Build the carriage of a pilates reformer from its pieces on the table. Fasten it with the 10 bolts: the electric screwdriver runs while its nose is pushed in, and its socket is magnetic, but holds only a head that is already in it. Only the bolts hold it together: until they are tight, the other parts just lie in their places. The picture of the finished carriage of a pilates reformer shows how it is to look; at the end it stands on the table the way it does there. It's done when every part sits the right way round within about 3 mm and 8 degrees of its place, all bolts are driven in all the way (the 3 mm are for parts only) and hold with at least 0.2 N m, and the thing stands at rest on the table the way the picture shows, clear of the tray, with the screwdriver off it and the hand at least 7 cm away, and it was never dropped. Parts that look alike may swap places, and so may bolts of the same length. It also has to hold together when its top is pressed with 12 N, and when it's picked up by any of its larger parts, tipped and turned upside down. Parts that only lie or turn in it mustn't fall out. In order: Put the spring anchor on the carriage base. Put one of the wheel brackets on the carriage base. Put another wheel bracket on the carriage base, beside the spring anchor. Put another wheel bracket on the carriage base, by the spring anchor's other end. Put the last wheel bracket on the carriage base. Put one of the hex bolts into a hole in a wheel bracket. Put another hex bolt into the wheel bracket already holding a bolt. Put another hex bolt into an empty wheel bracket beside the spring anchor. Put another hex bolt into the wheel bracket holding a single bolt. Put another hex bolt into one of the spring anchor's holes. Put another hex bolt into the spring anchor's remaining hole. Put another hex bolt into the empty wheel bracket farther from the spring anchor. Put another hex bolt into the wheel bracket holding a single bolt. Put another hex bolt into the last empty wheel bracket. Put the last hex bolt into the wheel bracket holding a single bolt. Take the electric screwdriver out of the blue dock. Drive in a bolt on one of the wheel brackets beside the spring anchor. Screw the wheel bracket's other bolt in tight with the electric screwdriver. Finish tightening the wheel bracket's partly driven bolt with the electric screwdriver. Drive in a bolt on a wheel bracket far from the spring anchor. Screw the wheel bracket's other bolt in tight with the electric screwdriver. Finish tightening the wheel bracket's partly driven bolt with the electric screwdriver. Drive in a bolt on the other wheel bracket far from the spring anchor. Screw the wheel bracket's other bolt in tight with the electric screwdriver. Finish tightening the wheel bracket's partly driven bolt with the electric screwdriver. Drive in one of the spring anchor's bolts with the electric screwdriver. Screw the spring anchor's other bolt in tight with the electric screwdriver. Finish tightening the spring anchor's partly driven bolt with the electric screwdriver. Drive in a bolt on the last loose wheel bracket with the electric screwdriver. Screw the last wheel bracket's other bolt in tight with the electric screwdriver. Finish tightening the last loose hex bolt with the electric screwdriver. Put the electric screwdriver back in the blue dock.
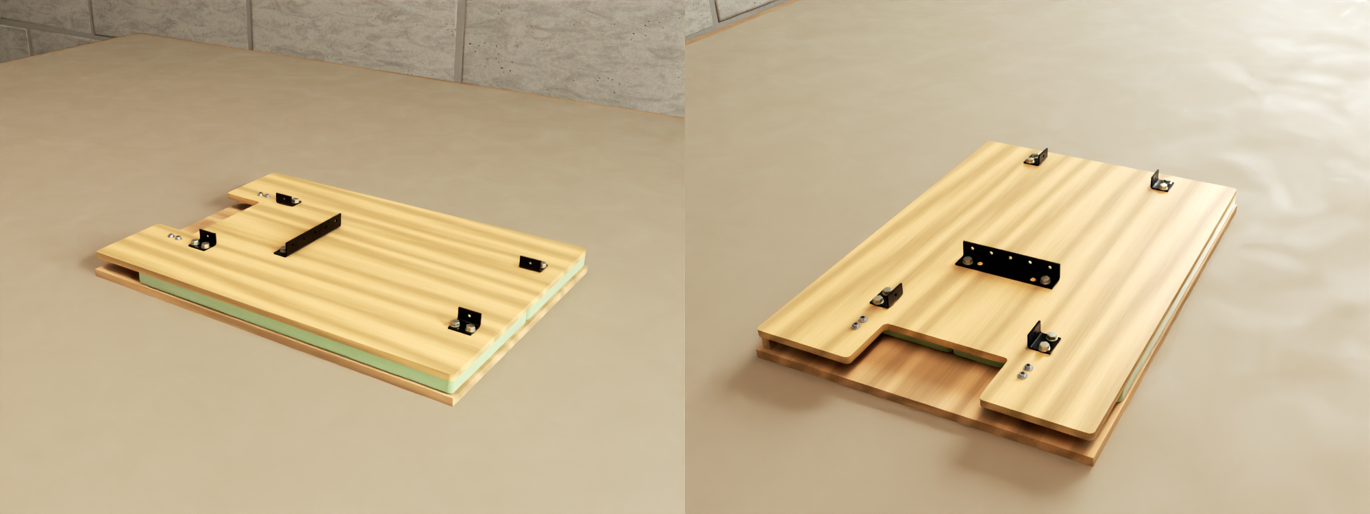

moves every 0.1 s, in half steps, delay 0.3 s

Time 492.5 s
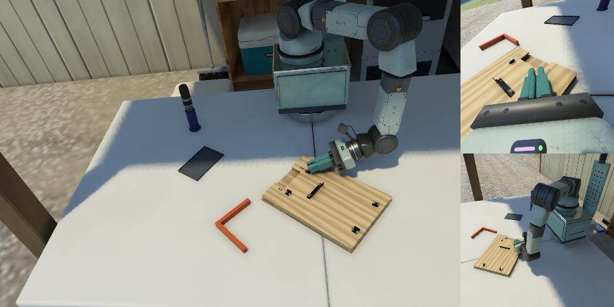C542 R529712458406534497496500600006e587612474

hold
hold
hold
hold
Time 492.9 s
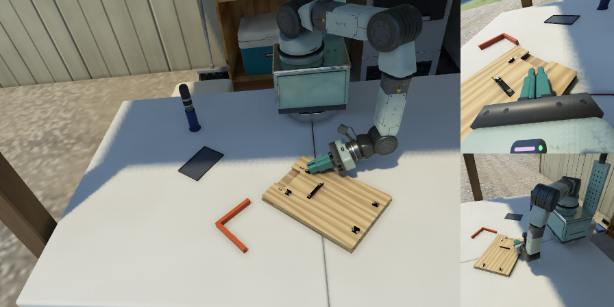C542 R529712458406534497496500600006e587612474

hold
hold
R500502500
hold
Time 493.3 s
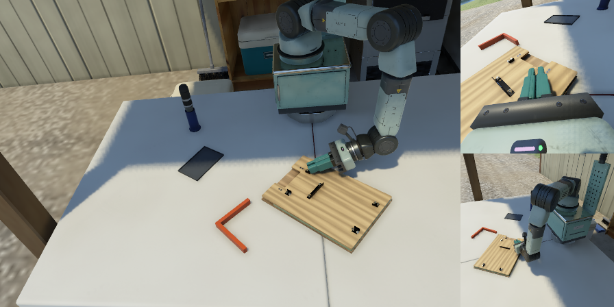C542 R529712458406534497496500600006e587612474

R500502502
R500502502
hold
hold
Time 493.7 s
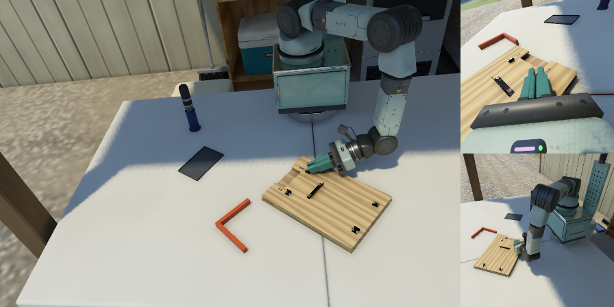C542 R529713458406534497496500600006e587613474

hold
hold
hold
hold
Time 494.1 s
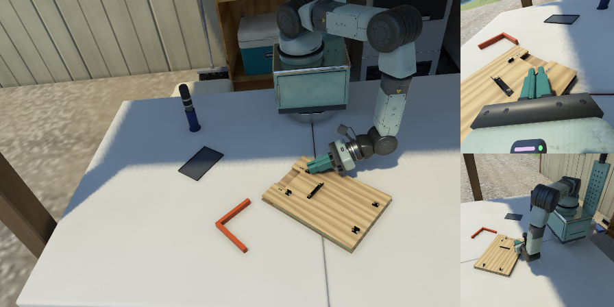C542 R529713458406534497496500600006e587613474

hold
hold
hold
hold
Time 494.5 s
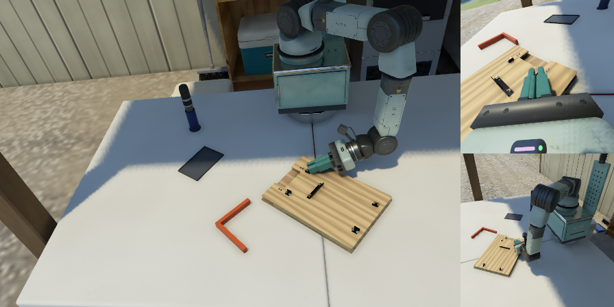C542 R529713458406534497496500600006e587613474

hold
hold
hold
hold
